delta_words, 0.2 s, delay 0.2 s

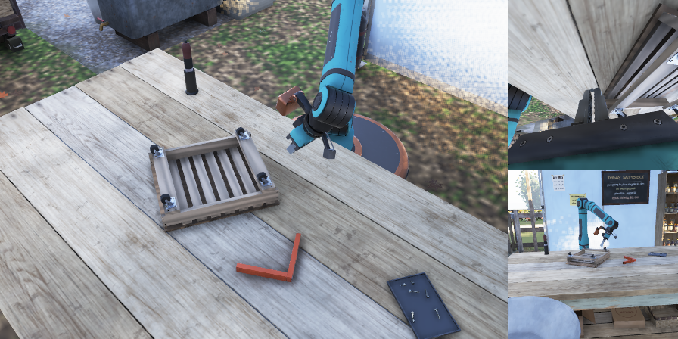R 98 807 960, -37 86 35, -73 -4 -68, 6. Base. Camera 889, -1 68 73, 100 1 0

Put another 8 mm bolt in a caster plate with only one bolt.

R left 14 up 56 away 11 tipnear 14 cw 5 tipright 11 close 3 B500500500
